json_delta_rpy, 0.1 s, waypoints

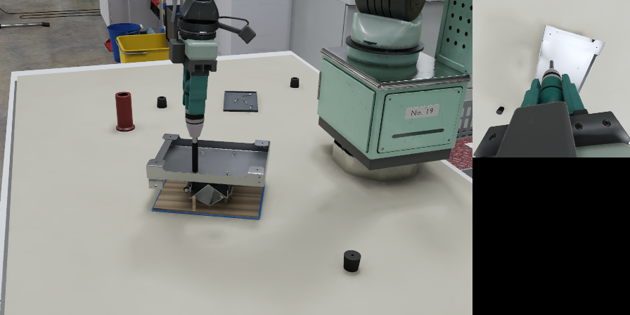R 442 64 213, 7 0 -100, 0 -100 0, 35. Camera 674 1009 591, -28 -85 -45, -95 31 2

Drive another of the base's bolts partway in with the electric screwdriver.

{"arm": {"position": {"x": -4.4, "y": 1.6, "z": 11.2}, "rotation": {"roll": 0.5, "pitch": 0.8, "yaw": 0.0}, "grip": 0.00}}
